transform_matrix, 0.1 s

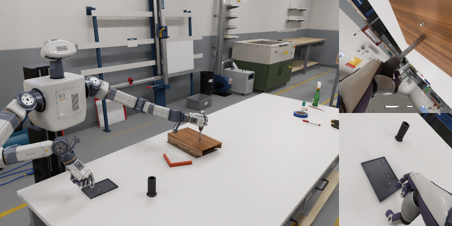R 447 -219 48, -24 7 -97, 94 28 -21, 43, tips 15 7 119, 15 86 120, 6 44 74, -10 40 66, -21 39 60. L 694 561 185, 13 99 -10, -97 15 20, 0, tips 35 -64 103, 20 -39 66, 6 -37 67, -9 -31 64, -21 -30 63. Base. Camera 1391 -1005 815, -50 80 -33, 85 53 3
right matrix: -0.259 0.936 -0.236 0.447 0.956 0.283 0.074 -0.219 0.136 -0.207 -0.969 0.048; gripper: 0.043; thumb: 0.015 0.007 0.119; index: 0.015 0.086 0.120; middle: 0.006 0.044 0.074; ring: -0.010 0.040 0.066; little: -0.021 0.039 0.060
left matrix: -0.212 -0.968 0.133 0.694 -0.068 0.150 0.986 0.561 -0.975 0.200 -0.097 0.185; gripper: 0.000; thumb: 0.035 -0.064 0.103; index: 0.020 -0.039 0.066; middle: 0.006 -0.037 0.067; ring: -0.009 -0.031 0.064; little: -0.021 -0.030 0.063
base: 0.000 0.000 0.000

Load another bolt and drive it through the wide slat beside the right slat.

right matrix: -0.259 0.937 -0.235 0.447 0.956 0.283 0.075 -0.220 0.137 -0.205 -0.969 0.048; thumb: 0.014 0.007 0.119; index: 0.015 0.086 0.119; middle: 0.006 0.043 0.074
left matrix: -0.206 -0.970 0.132 0.694 -0.073 0.150 0.986 0.561 -0.976 0.194 -0.102 0.191; thumb: 0.034 -0.066 0.102; index: 0.021 -0.045 0.059; middle: 0.005 -0.045 0.060; ring: -0.011 -0.042 0.056; little: -0.022 -0.040 0.048
